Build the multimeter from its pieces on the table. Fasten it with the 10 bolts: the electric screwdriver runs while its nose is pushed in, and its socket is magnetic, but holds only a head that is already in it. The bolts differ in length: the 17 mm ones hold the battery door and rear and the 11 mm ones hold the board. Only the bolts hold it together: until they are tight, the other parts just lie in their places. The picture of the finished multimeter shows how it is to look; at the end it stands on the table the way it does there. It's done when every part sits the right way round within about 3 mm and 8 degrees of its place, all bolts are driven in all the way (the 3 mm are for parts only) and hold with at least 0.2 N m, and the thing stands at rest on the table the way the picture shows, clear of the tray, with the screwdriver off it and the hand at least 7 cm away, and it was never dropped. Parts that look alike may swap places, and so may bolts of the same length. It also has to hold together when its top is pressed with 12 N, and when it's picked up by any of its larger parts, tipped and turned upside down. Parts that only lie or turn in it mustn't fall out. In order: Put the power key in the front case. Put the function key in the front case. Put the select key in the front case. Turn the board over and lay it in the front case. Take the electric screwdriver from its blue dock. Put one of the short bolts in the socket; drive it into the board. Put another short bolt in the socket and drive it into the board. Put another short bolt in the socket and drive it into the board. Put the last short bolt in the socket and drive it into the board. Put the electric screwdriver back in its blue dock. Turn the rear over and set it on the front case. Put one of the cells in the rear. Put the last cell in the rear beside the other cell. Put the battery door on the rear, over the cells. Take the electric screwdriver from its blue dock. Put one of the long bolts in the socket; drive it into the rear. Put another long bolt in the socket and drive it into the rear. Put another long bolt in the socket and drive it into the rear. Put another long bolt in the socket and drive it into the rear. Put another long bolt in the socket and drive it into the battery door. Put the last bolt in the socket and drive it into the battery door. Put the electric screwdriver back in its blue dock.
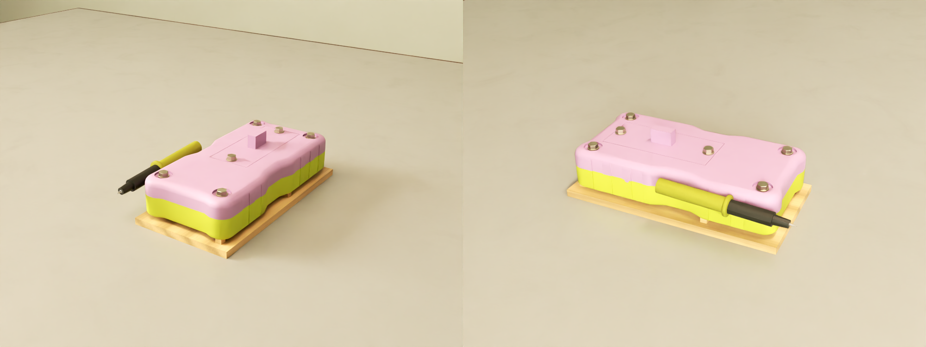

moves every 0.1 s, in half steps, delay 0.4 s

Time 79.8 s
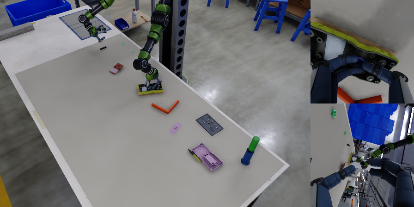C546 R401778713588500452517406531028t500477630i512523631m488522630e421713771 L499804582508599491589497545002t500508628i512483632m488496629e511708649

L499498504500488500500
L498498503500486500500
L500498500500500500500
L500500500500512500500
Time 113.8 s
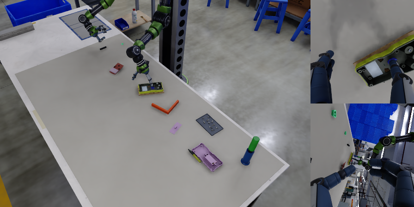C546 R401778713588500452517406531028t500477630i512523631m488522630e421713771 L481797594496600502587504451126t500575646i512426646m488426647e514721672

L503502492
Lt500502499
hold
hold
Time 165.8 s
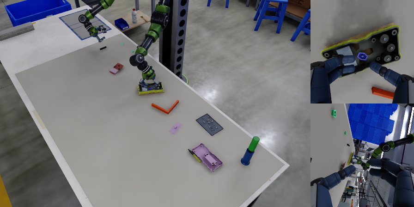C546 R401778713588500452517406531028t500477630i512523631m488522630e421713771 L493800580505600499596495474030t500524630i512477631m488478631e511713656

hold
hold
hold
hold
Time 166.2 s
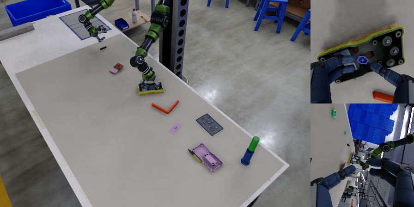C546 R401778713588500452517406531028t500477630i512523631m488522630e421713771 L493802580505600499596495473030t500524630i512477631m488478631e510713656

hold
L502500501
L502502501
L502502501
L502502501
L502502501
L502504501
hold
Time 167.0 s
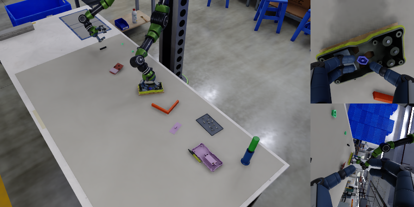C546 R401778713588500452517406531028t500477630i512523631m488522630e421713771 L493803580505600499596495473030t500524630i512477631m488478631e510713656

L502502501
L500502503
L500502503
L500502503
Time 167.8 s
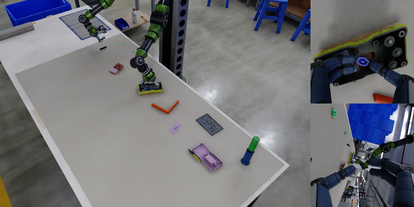C546 R401778713588500452517406531028t500477630i512523631m488522630e421713771 L493804580505600499596495473029t500524630i512478630m488478631e510712655

Li500500501
hold
hold
hold
hold
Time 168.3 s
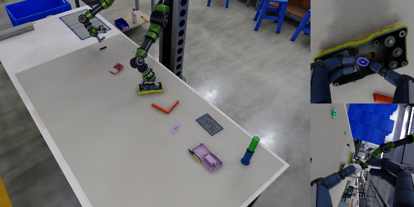C546 R401778713588500452517406531028t500477630i512523631m488522630e421713771 L493804580505600499596495473030t500524630i512478630m488478630e510712654

hold
L502498504
L503496505
L502494507
Li500499500
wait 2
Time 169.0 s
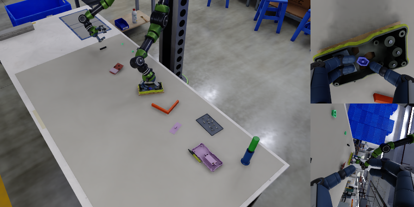C546 R401778713588500452517406531028t500477630i512523631m488522630e421713771 L493804580505600499596495473030t500524630i512478631m488477630e510712655

Lt500496500i500505500m500504500
Lt500495500m500505500
Lt500495500i500505500m500505500
L502498501t500495500i500505500m500505500
Lt500495500i500505500m500505500
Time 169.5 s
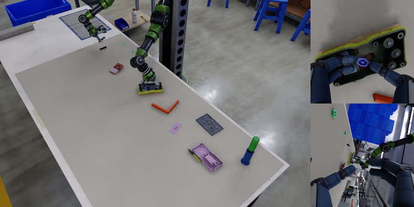C546 R401778713588500452517406531028t500477630i512523631m488522630e421713771 L494804581505600499596495473029t500523630i512478631m488478630e510713656

Lt500495500i500505500m500505500
Lt500500499i500500499m500505500
Lt500501499m500505500
Lm500505500
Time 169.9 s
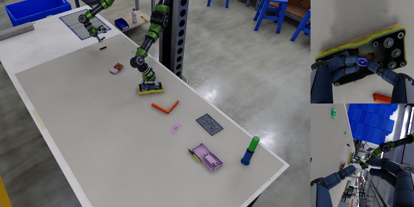C546 R401778713588500452517406531028t500477630i512523631m488522630e421713771 L494804581505600499596495473016t500517630i512484631m488484630e510713656

L502498501m500505500
Lm500505500
L503496502m500500499
L502494501t500498499i500502499m500500499
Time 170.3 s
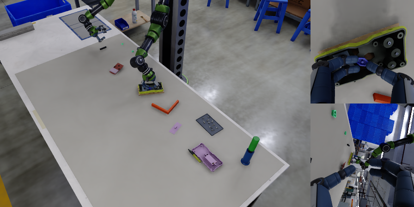C546 R401778713588500452517406531028t500477630i512523631m488522630e421713771 L494804581505600499596495473013t500517629i512483630m488490631e510713656

L502492501t500496499i500503499m500501499
L500490500
L502488501
L502488501i500503499
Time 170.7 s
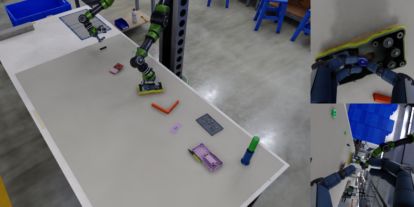C546 R401778713588500452517406531028t500477630i512523631m488522630e421713771 L494804581505600499596495473012t500517629i512484630m488493630e510713656

L502490501m500501500
hold
hold
Lt500497499
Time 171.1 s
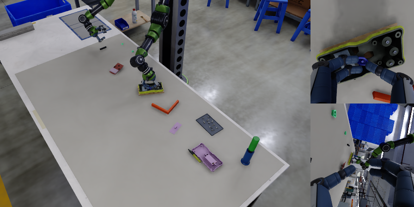C546 R401778713588500452517406531028t500477630i512523631m488522630e421713771 L494802580505600499596495473009t500515629i512484630m488494629e511713657

hold
Li500504499
hold
Lm500501500
hold
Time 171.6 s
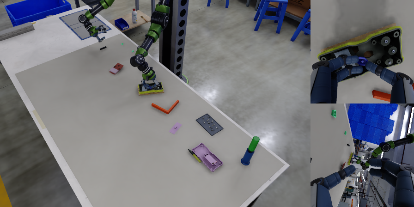C546 R401778713588500452517406531028t500477630i512523631m488522630e421713771 L494801580505600499596495473008t500515629i512484630m488495629e511713657

hold
Li500505498
hold
hold
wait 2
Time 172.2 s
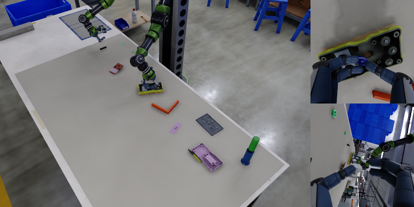C546 R401778713588500452517406531028t500477630i512523631m488522630e421713771 L494801580505600499596495473008t500515629i512484631m488496629e511713657

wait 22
Li500505497
hold
hold
hold
Li500505498
hold
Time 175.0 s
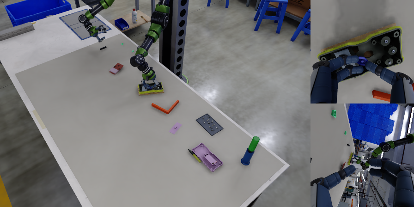C546 R401778713588500452517406531028t500477630i512523631m488522630e421713771 L494801580505600499596495473008t500515629i512485631m488496629e511713657

hold
hold
hold
hold
hold
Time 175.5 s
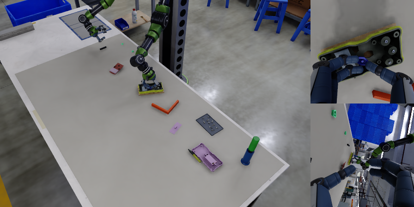C546 R401778713588500452517406531028t500477630i512523631m488522630e421713771 L494801580505600499596495473008t500515629i512485631m488496629e511713657

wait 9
L502498501498498499500
L503498502498494499500
L505496504497488500500
L506496505498478503500
L508494506498468503500
L511494506496460502500
L510494503496458502500
L510496503496456502500
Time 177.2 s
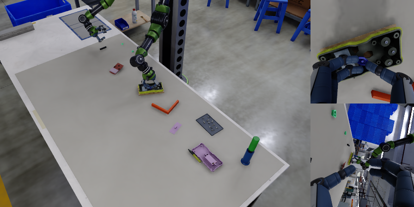C546 R401778713588500452517406531028t500477630i512523631m488522630e421713771 L494801580505600498597495478008t500515629i512485631m488496629e511713656

L511496506496456502500
L512500507496456502500
L512500507496456502500
L512502507498458503500
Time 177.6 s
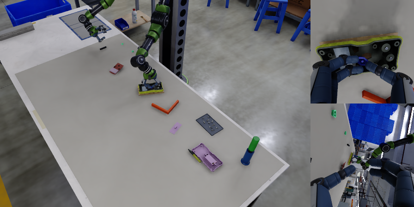C546 R401778713588500452517406531028t500477630i512523631m488522630e421713771 L496801581504600496600496504008t500515629i512485631m488496629e511712654

L509502507498462503500
L508502506498470503500
L506500505499478502500
hold
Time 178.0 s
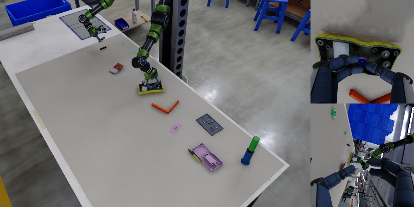C546 R401778713588500452517406531028t500477630i512523631m488522630e421713771 L497801582504600495596498527008t500515629i512485631m488496629e511710651

hold
hold
hold
hold
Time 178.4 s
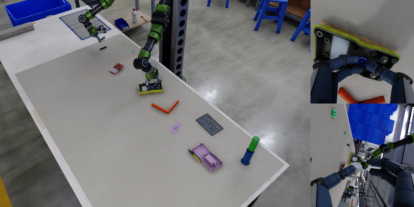C546 R401778713588500452517406531028t500477630i512523631m488522630e421713771 L498802582504600494590499544008t500515629i512485631m488496629e512709650

hold
L502498501497500500500
hold
hold
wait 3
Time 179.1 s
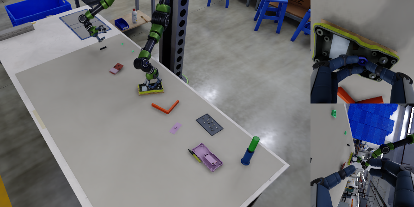C546 R401778713588500452517406531028t500477630i512523631m488522630e421713771 L499802582504600494589500545008t500515629i512485631m488496629e512710650

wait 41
L500500503500498500500
L500502503500496500500
L500504503
L500504503
L500504503
L500502503
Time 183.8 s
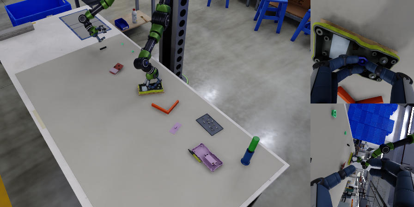C546 R401778713588500452517406531028t500477630i512523631m488522630e421713771 L499802582504600493589500545008t500515629i512485631m488496629e512710650

L502500504
L503500505
L503502505
L502502504
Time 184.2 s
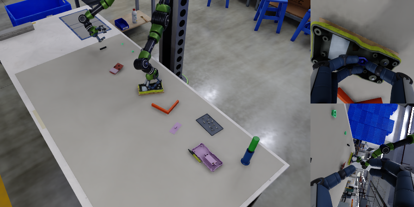C546 R401778713588500452517406531028t500477630i512523631m488522630e421713771 L498803582504600493589500546008t500515629i512485631m488496629e511709649

L500502503
L500502503
L500498503
hold
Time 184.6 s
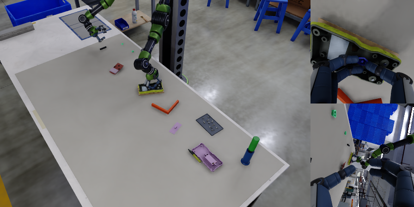C546 R401778713588500452517406531028t500477630i512523631m488522630e421713771 L499803583504600493589500546008t500515629i512484631m488496629e512709649

Li500505497
hold
hold
hold
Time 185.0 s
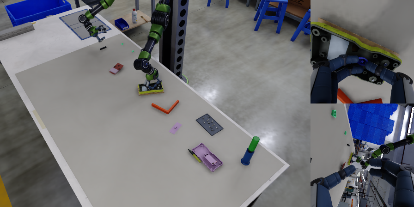C546 R401778713588500452517406531028t500477630i512523631m488522630e421713771 L498804583504600494589500546008t500515629i512484631m488496629e511709649

hold
hold
hold
L503500502500496500500
L503500502499492502500
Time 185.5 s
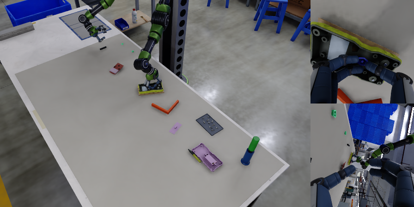C546 R401778713588500452517406531028t500477630i512523631m488522630e421713771 L498803583504600494589500546008t500515629i512484631m488496629e511709649

L503500502499498502500
L502500504499510502500
L502500504500510500500
L499500504500496500500
L500500503500490500500
L500500503499496502500
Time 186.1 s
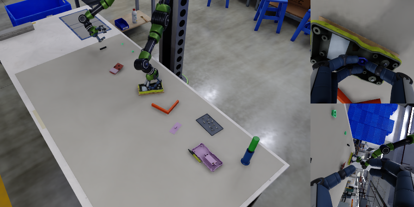C546 R401778713588500452517406531028t500477630i512523631m488522630e421713771 L499804583503600493588500548008t500515629i512484631m488496629e512709649

L502500501499506502500
L502500501499508502500
L502500501500504500500
L500498503500498500500
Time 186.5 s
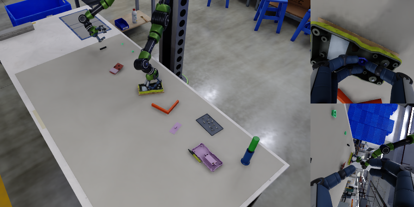C546 R401778713588500452517406531028t500477630i512523631m488522630e421713771 L499804583504600494588500548008t500515629i512484630m488496629e511708648

hold
L500500503499496502500
hold
hold
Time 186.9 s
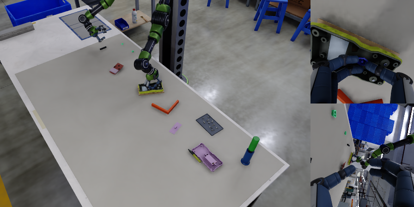C546 R401778713588500452517406531028t500477630i512523631m488522630e421713771 L499804583503600494589500545008t500515629i512484630m488496629e511709649

Li500505498
hold
hold
hold
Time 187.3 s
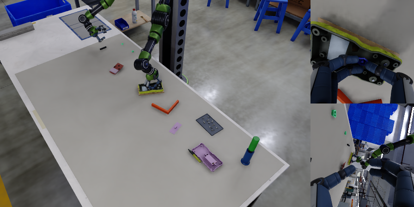C546 R401778713588500452517406531028t500477630i512523631m488522630e421713771 L499804583503600494589500546008t500515629i512484630m488496629e511709649

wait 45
L502500504t500499500i500502499
Lt500501500i500499500
L502498504t500502500i500498500m500498500
Lt500503500i500497500m500496500
Lt500505500i500496500m500495500
Lt500506501m500490501
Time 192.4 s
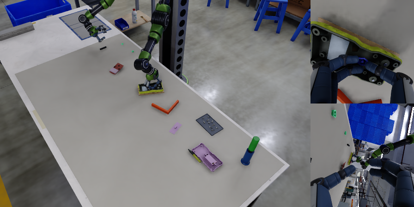C546 R401778713588500452517406531028t500477630i512523631m488522630e421713771 L499804583503600494589500546008t500515629i512484630m488496629e511709649

Lt500506501i500499500m500489501
Lt500506501i500501500
Lt500505501
hold
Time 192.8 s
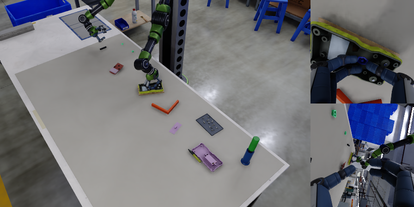C546 R401778713588500452517406531028t500477630i512523631m488522630e421713771 L499804583503600494588500547014t500517628i512481630m488492629e512709649

hold
hold
Lt500502501
Lt500502502
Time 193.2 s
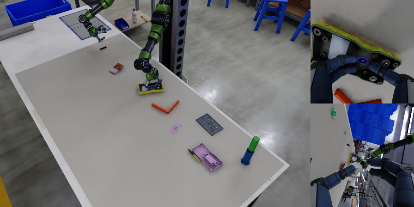C546 R401778713588500452517406531028t500477630i512523631m488522630e421713771 L498803583503600494588500547023t500522629i512481630m488482630e512709649

hold
hold
hold
hold
Lt500501501
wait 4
Lt500501501
hold
hold
hold
L500496503
L500492503
L500484503t500501500
L502472501
L501462498t500498499
L503460500t500497499
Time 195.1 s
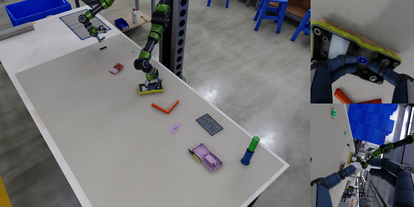C546 R401778713588500452517406531028t500477630i512523631m488522630e421713771 L499803583503600494588500547023t500522630i512482630m488482630e512709649

L501462498
L500470500
hold
hold
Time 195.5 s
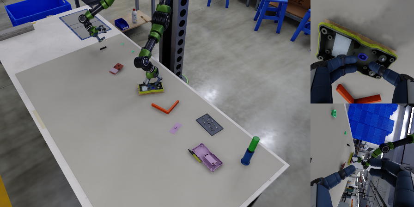C546 R401778713588500452517406531028t500477630i512523631m488522630e421713771 L499798583503600494588500547022t500521630i512482630m488482630e513711652

hold
hold
hold
hold
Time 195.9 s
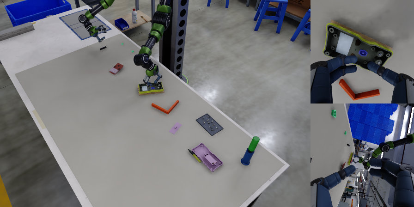C546 R401778713588500452517406531028t500477630i512523631m488522630e421713771 L499794583503600494588500547021t500520629i512482630m488482630e514712654

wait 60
R502490501e494488498 L502490501e498490496
R502474501e494474498 L502474501e498474496
R502456501e494454498 L502456501e498454496
R503444502e494440498 L503444502e498442496
R503442502e494436498 L502442504e498438496
R503450502e494444498 L500450503e498446496
R502466504e494462498 L500466503
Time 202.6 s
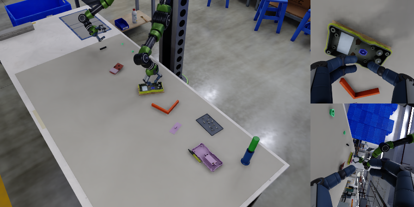C546 R401775713588500452517406531028t500477630i512523631m488522630e421710771 L499791582503600494588500547021t500520629i512482630m488482630e514709654

R500484503
hold
hold
L502498501
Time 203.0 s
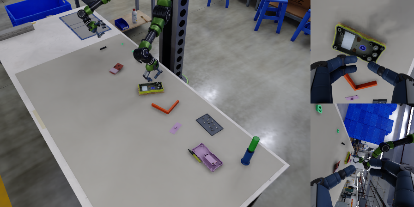C546 R401766713588500452517406531028t500477630i512523631m488522630e421701771 L499782583503600493588500547021t500520629i512482630m488482630e514700654

hold
hold
hold
hold
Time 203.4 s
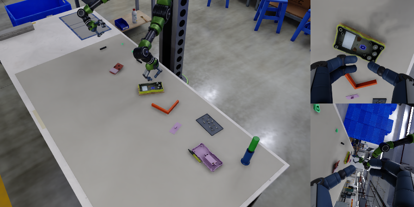C546 R401766713588500452517406531028t500477630i512523631m488522630e421700771 L499782583503600494588500547021t500520629i512482630m488482630e514700654

R507500501500498503500t500497500i500502500m500503500
R514502498500494510500
R529510495498488522500i500502500
R545520487496480538500
R562530483496474550500
R573532478494468559500
R577532476495468562500
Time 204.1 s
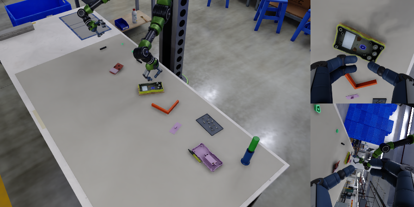C546 R402767713589503454519407531032t500475630i512524631m488524630e425702771 L499782583503600494588500547021t500520629i512482630m488482630e514700654

R577534476493466563500
R575534475495466562500
R578534475495466562500
R580534476496466563500
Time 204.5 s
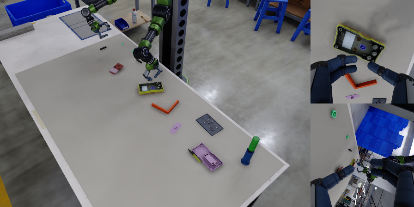C546 R412772709590529468541417538034t500474630i512525631m488525630e441709774 L499782583503600494588500547021t500520629i512482630m488482630e514700654

R581536477495466565500
R580536479493466563500
R582536480493466563500
R583536479493466563500
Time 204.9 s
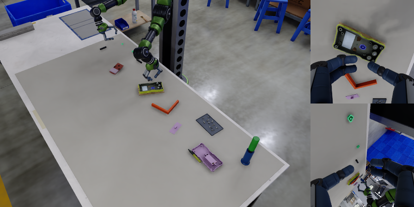C546 R427780704575565487561440552034t500474630i512525631m488525630e457713779 L499782582503600494588500547021t500520629i512482630m488482630e514700653

R584538480493466563500
R583538479493468561500
R579538480494468559500
R569530483495472552500
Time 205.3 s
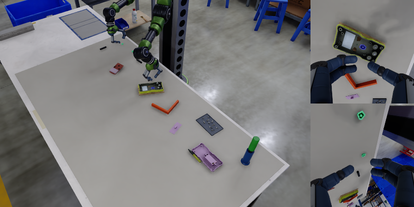C546 R439786701550587497567464565034t500474630i512525631m488525630e467715788 L499782582503600494588500547021t500520629i512482630m488482630e514700653

R553520488495478539500
R535512492496486525500
R517506498
R507502501499498504500
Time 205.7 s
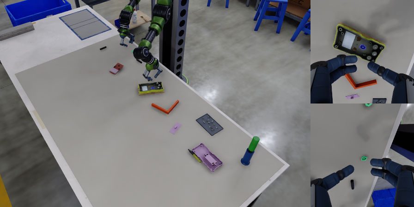C546 R452793697515599501561490579034t500474630i512525631m488525630e468715793 L499782582503600494588500547021t500520629i512482630m488482630e514700653

hold
R500498503
hold
hold
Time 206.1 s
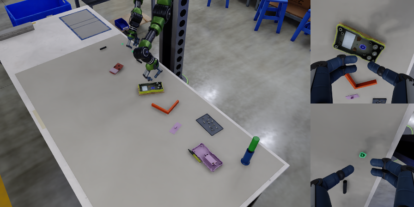C546 R458796695500600500555500584034t500474630i512525631m488525630e468715793 L499782582503600494588500547021t500520629i512482630m488482630e514700653

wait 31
R499496502 L499498507497498500500i500499500m500499500
R496490502 L496500518492496504500
R486480502497504500500 L491502534481490511500
R467468500494510501500 L486506557467482520500
R446458498490516503500 L478508580456474527500
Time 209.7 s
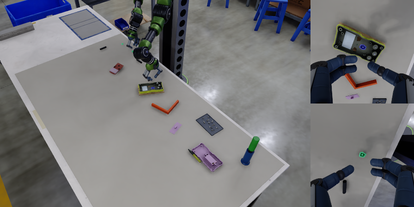C546 R458795695500600500555500583034t500474630i512525631m488525630e468715793 L499782583503600493588501547021t500520629i512481630m488482630e514700654

R423454498489522504500 L472510600453468531500
R407454496488526503500 L465512610456462534500
R397454495486528505500 L460516616464458536500
R398456494485528503500 L456518618474456536500
